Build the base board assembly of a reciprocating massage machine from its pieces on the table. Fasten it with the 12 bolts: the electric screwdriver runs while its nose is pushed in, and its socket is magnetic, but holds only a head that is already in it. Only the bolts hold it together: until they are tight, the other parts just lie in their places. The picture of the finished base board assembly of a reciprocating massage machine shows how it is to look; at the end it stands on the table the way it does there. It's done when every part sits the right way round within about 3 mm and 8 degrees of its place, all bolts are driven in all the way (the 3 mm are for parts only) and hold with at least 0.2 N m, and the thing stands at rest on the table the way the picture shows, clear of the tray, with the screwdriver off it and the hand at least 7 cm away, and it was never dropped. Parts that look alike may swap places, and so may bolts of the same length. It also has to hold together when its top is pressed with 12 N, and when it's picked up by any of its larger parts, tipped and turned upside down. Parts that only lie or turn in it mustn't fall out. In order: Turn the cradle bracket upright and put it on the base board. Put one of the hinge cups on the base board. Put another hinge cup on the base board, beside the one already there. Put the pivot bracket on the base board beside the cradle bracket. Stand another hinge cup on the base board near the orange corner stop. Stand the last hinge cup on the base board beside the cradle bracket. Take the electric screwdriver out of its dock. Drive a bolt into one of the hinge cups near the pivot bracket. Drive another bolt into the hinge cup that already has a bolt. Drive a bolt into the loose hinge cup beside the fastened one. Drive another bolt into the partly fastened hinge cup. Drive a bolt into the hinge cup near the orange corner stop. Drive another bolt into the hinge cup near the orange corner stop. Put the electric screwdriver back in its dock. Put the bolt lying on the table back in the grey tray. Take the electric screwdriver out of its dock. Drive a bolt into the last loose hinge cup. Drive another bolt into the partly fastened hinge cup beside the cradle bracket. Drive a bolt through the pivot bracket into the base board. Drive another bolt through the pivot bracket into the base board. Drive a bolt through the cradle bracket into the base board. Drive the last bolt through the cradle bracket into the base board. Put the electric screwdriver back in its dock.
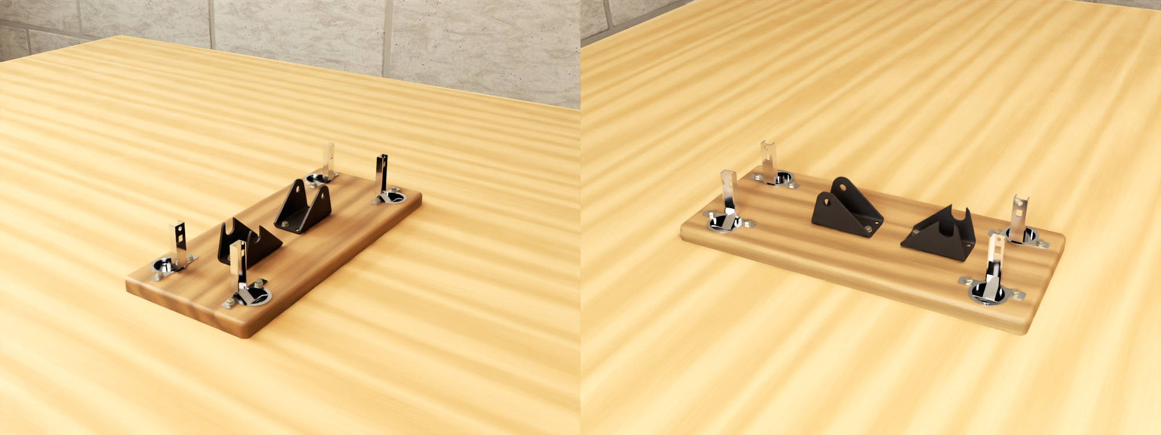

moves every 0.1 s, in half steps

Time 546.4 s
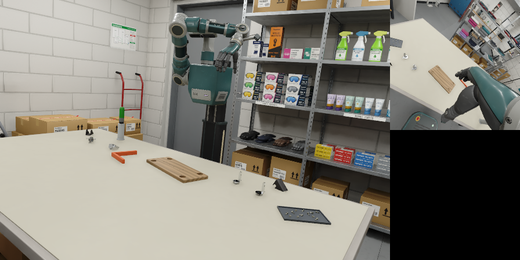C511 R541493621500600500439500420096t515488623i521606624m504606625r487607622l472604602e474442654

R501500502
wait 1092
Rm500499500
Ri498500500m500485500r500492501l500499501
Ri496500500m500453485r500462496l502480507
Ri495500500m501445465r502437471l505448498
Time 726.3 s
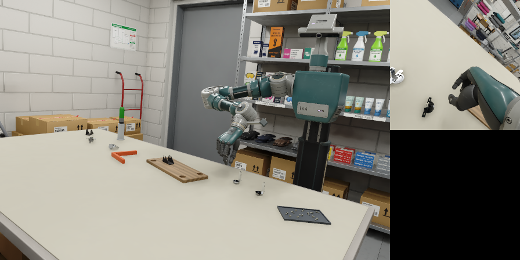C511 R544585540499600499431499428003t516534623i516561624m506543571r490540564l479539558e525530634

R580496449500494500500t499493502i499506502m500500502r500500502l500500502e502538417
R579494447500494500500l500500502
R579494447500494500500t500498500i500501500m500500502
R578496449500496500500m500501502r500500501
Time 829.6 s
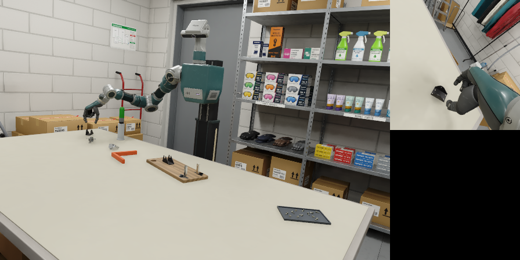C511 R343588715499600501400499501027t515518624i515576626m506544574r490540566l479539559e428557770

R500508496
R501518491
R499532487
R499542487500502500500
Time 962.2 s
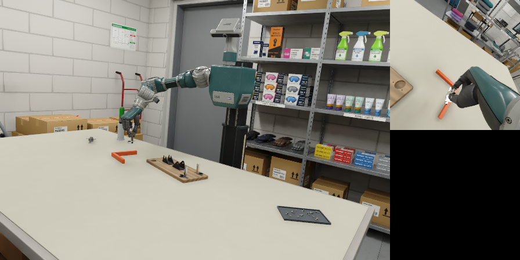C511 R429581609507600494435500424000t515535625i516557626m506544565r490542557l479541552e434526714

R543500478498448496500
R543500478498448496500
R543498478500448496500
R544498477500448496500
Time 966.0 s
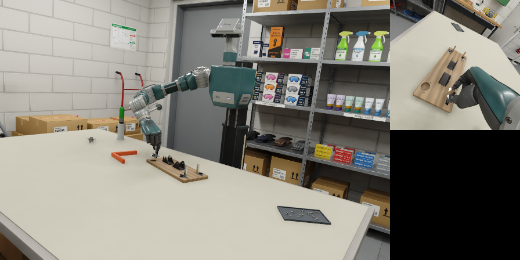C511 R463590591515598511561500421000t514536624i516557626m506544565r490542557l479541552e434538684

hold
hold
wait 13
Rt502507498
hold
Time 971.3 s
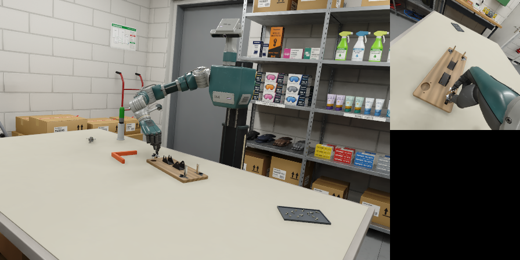C511 R463590591515598511561500421000t515535625i516557626m506544565r490542557l479541552e434538684

Rt501507498
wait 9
R502500499
R499504498500502496500
R494508496501504491500
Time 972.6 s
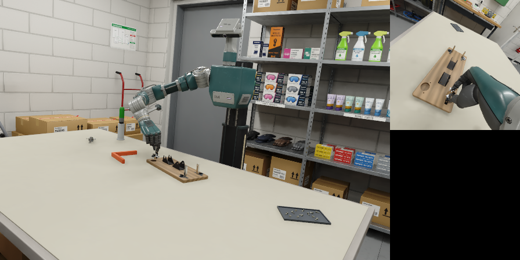C511 R462591591518598511560498420000t515535625i516557626m506544565r490542557l479541552e434539684

R494510496500502489500e502504495
R496512495501502491500
R498510496
R502508499
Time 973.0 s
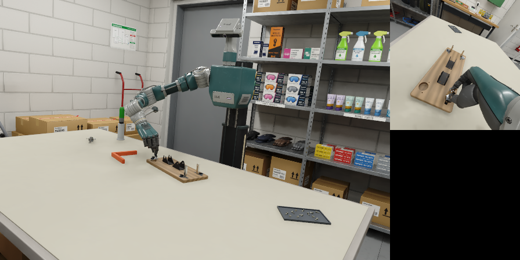C511 R461594590523597511559496419000t515535625i516557626m506544565r490542557l479541552e434540683

R502504499
R500502500t500507498
R500502500498500501500
R502502499495500504500
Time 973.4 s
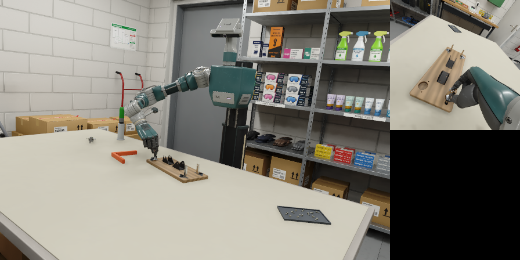C511 R461595590523597511559495419000t515535625i516557626m506544565r490542557l479541552e435540683

R506500504491500510500
R510502509487500516500
R515504509486500519500
R513504510486500519500
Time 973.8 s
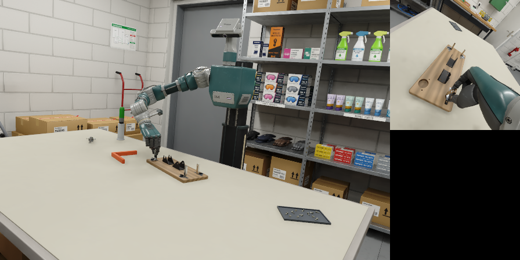C511 R462595591511599502560495420000t515535624i516557626m506544565r490542557l479541552e434540688

R511504506487500516500
R509506505489500511500
R508506503494500507500
R505506502497500503500
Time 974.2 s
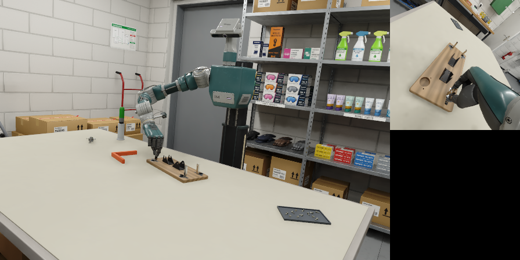C511 R463597591503600495560494420000t515535625i516557626m506544565r490542557l479541552e434540691

hold
hold
Rt501507498
R503500501i501494498
hold
hold
hold
hold
hold
Rt501507498
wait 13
Rt502507498
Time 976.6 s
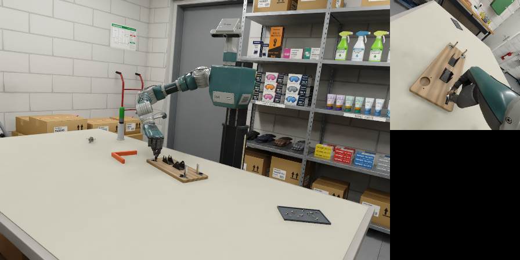C511 R463597592503600495560494420000t515536624i516556625m506544565r490542557l479541552e434540692

hold
hold
hold
Rt501507498
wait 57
Rt501506499i501496499
Rt500502500i500499500
Rt500499500i500501500
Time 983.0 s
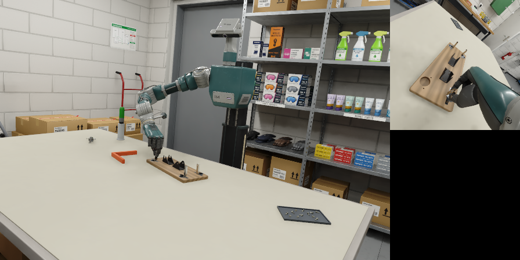C511 R463597592503600495560494420000t515536625i516556626m506544565r490542557l479541552e434540692

Rt500498500i500501500
Ri500501500
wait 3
Rt500499500i499501500
Rt500496500i499505500m500500503r500500502l500499502
R502494499t500499500i500502500m500499505r500499504l500498503
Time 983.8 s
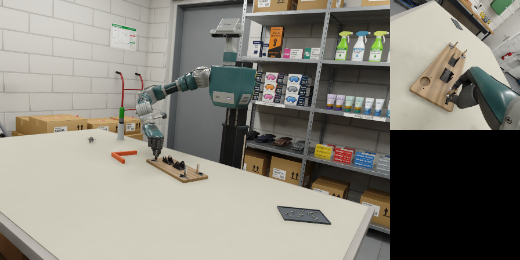C511 R463597592503600495560494420003t515533625i516559626m506544565r490542557l479541553e434540692

R503486501t500496500i499505500m500500506
R503476501m500500502r500497504l501498503
R503464501m500500504r500499505l500500504
R504458498r500500502l500500502
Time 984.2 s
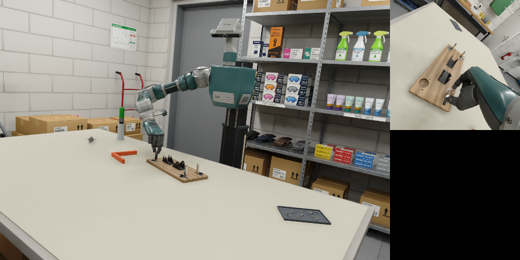C511 R463592592503600495560494420009t515530625i515564626m506544570r490540563l479539557e434538692

R504464498r500500502l500500502
R504474498m500500502r500500502
R503486501l500500501
hold
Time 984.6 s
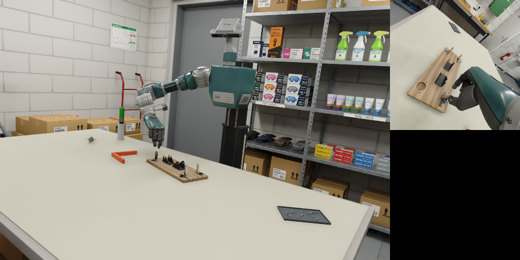C511 R463587591503600495560494420009t515530625i515564626m506543574r490540566l479539559e433536692

hold
hold
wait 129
Re507516501
Re518538501
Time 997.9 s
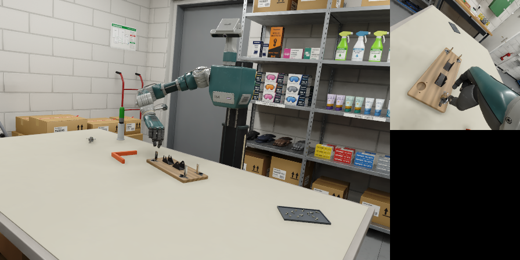C511 R463586592503600495560494420009t515530625i515564626m506543574r490540566l479539559e433537692

Re524550501
Re528552499
Re529552496
Re532552493
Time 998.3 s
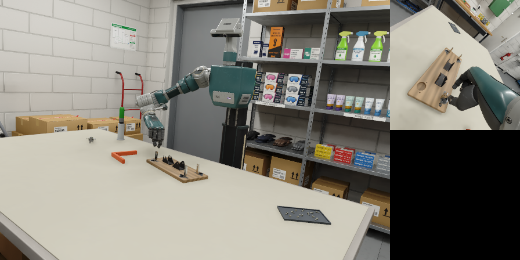C511 R463587592503600495560494420009t515530625i515564626m506543574r490540566l479539559e439548692

Re535554491
Re538554488
Re536546487
hold
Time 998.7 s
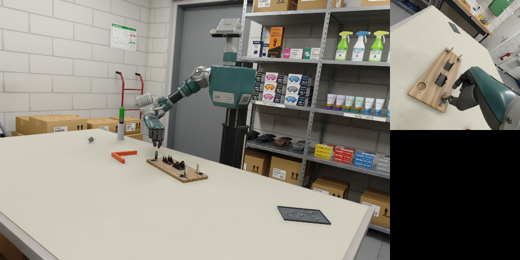C511 R463587592504600495560494420009t515530625i515564626m506543574r490540566l479539559e447560690

hold
hold
hold
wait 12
Re509510496
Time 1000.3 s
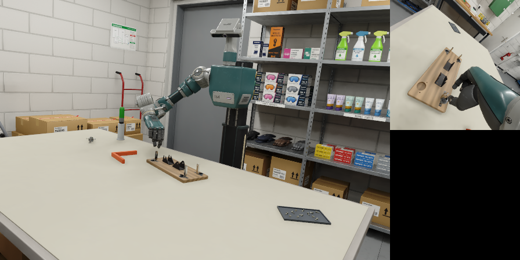C511 R463587592503600495560494420009t515530625i515564626m506543574r490540566l479539559e447560690

Re526528489
Re540540481
Re547544478
Re551544472
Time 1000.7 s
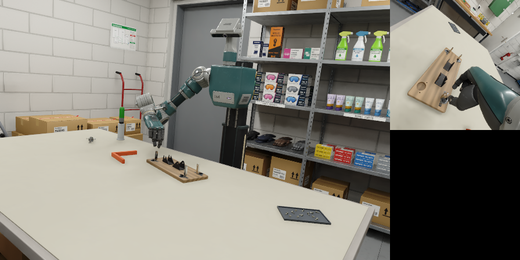C511 R463587592504600495560494420009t515530625i515564626m506543574r490540566l479539559e455568687

Re552540469
Re539528475
hold
hold
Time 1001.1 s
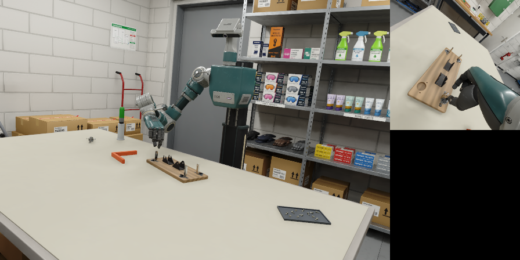C511 R463587592503600495560494420009t515530625i515564626m506543574r490540566l479539559e463574682

hold
hold
hold
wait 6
R497498503500504500500
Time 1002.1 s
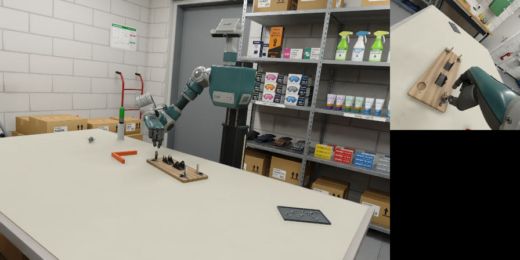C511 R463587592503600495560494420009t515530625i515564626m506543574r490540566l479539559e463574682

R486498513500510500500
R467500525500520500500
R449500539502532499500
R436500549503538501500e504502550
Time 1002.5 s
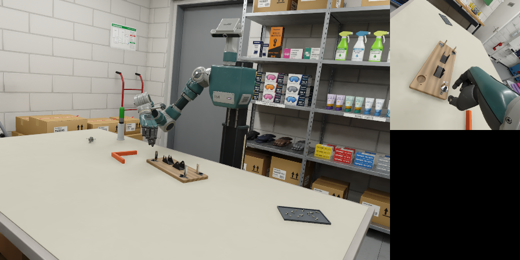C511 R454587598503600495544495410009t515530625i515564626m506543574r490540566l479539559e463574688

R429502552503542501500
R428502550502544499500i500501500
R428502550502544499500
R428500550503544501500
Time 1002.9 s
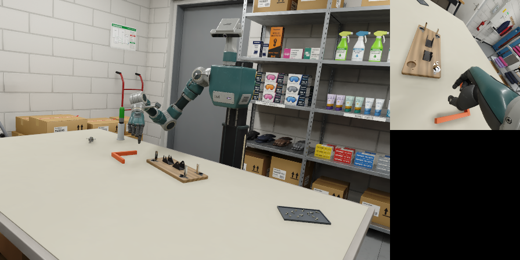C511 R437587609502600496512496401009t515530625i515565626m506543574r490540566l479539559e464574699

R428500550503544501500
R428500550503544501500e510500528
R429498552503544501500
R429498552503544501500
